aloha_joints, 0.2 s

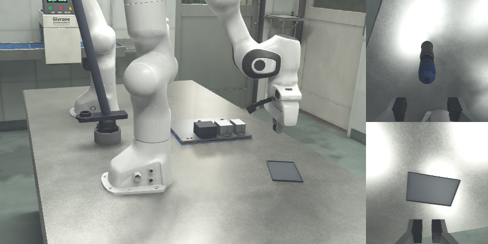R joints -36 -8 25 157 7 30 -3, 444 -448 160, 0 0 -100, 26 97 0, 11. L joints 17 -27 -59 144 -29 52 12, 387 656 264, 3 2 -100, 53 -85 0, 48. Camera -304 -1487 591, 36 88 -32, 93 -37 3
[0.299, -0.466, -1.022, 2.519, -0.507, 0.904, 0.206, 0.60, -0.634, -0.141, 0.431, 2.747, 0.123, 0.523, -0.050, 0.14]

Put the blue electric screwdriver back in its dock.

[0.280, -0.498, -0.981, 2.491, -0.500, 0.971, 0.206, 0.60, -0.635, -0.141, 0.432, 2.747, 0.121, 0.523, -0.048, 0.14]
